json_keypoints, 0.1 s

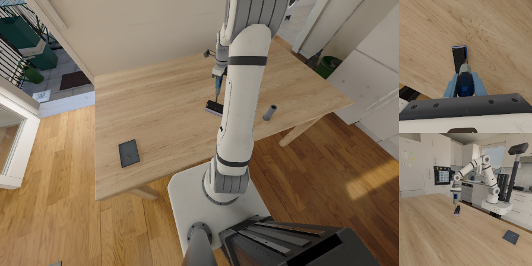R 541 -197 958, -1 0 -100, 66 -75 0, 29. Base. Camera -14 127 1483, 48 -18 -86, -35 -94 0
{"arm": {"points": [541.7, -196.6, 1078.4, 525.0, -178.8, 958.5, 557.3, -215.4, 958.4]}, "base": [0.0, 0.0, 0.000]}

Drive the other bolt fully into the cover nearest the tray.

{"arm": {"points": [543.8, -199.0, 1076.8, 535.6, -191.0, 956.9, 549.1, -206.3, 956.7]}}
